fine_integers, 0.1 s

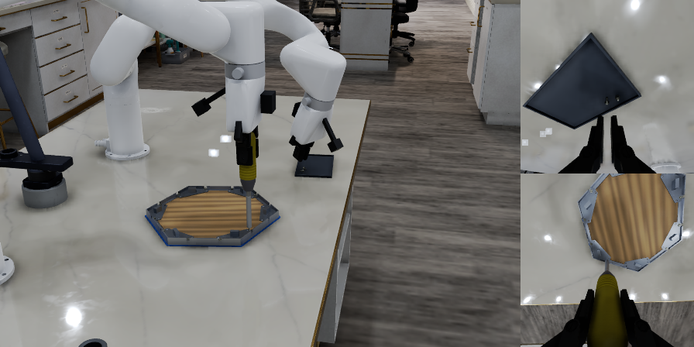R 527 -78 197, 1 0 -100, 3 100 0, 34. L 572 303 54, -28 19 -94, -57 -82 0, 9. Camera 814 -1153 620, -22 89 -39, 97 23 -2
52684,-7827,19681,436,31359,26,3404,57217,30310,5390,-28606,8938,5072,929

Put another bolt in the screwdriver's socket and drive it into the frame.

52722,-7878,19537,434,31362,21,34,57516,30053,4293,-28560,9039,5060,964
